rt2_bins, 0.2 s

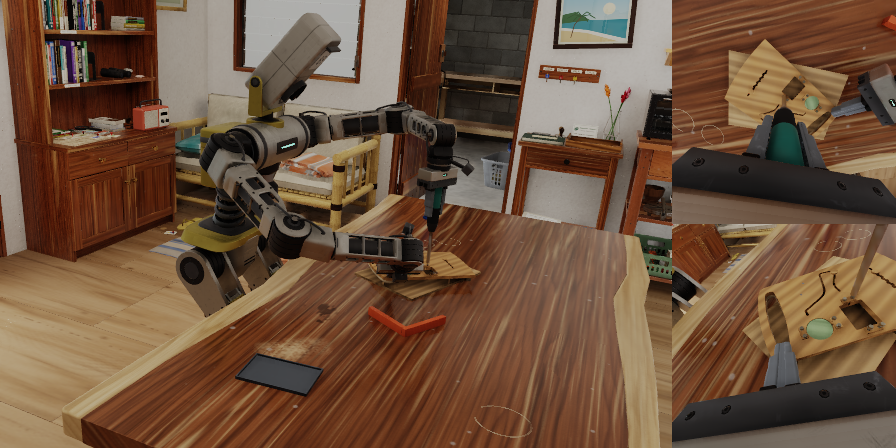R 444 -15 46, -41 70 -58, 86 51 0, 0. L 509 113 194, 0 0 -100, -43 -90 0, 32. Base. Camera 888 -1469 669, -37 88 -31, 91 41 6

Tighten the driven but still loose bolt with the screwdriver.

0 128 128 128 128 128 128 255 123 124 129 128 128 128 255 128 128 128
